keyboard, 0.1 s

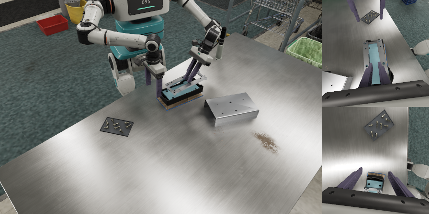R -27 832 973, 0 100 0, -51 0 86, 96. L 156 864 1095, -43 86 -28, -56 -1 83, 20. Base. Camera 1745, 1 70 71, 100 -1 0

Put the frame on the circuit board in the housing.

L> a7 f6 s4 k1 e1 z10
